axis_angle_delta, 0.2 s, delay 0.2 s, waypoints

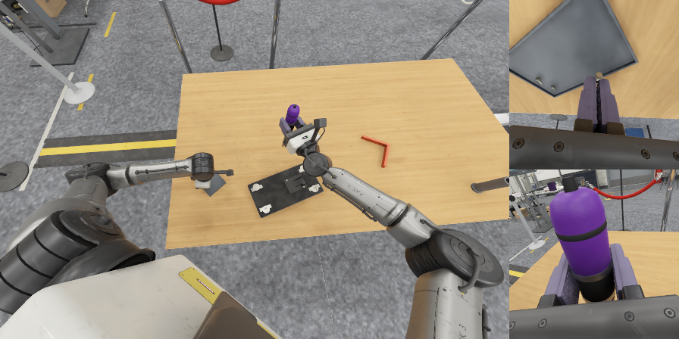R 563 136 1051, 50 87 3, 87 -50 0, 36. L 266 330 815, -15 17 -97, -84 -54 4, 2. Base. Head 34 68. Camera 206 32 1514, 30 20 -93, 56 -83 0

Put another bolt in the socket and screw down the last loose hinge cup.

right position: 0.1 0.0 0.1; rotation: 0.00 -0.03 -1.00 0.7; gripper: 0.0
left position: 6.9 -3.6 1.4; rotation: -0.85 0.19 -0.49 20.8; gripper: 0.0
base: 0.0 0.0 0.0
head: -0.2 0.0
